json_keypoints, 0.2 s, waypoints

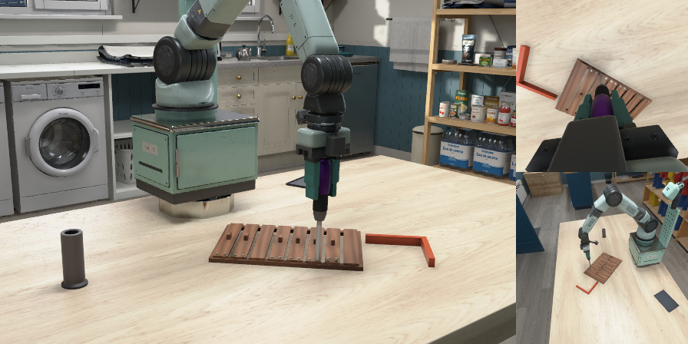R 486 -21 918, -1 -1 -100, -7 -100 1, 35. Camera 1345 -839 1243, -77 59 -24, 61 79 1
{"arm": {"points": [487.3, -20.2, 1038.3, 487.8, 6.4, 918.2, 484.0, -48.1, 918.5]}}

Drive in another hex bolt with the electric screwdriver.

{"arm": {"points": [486.6, -20.3, 1034.5, 486.5, -10.9, 914.5, 485.1, -30.9, 914.6]}}
